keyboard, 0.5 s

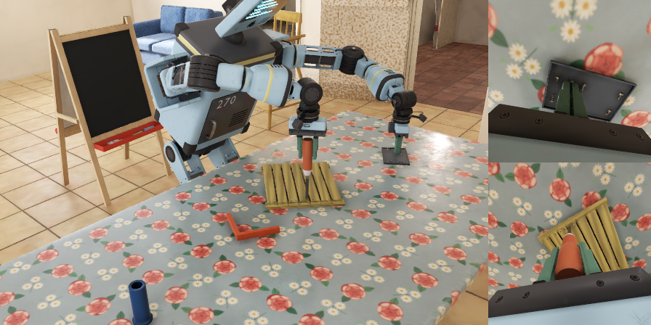R 175 631 1378, 1 100 1, -96 0 26, 34. L 579 795 1751, -2 100 0, -14 0 -99, 2. Base. Camera 810, -2 43 90, 100 4 0

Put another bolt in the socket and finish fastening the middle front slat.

R> f2 x34 L> z4
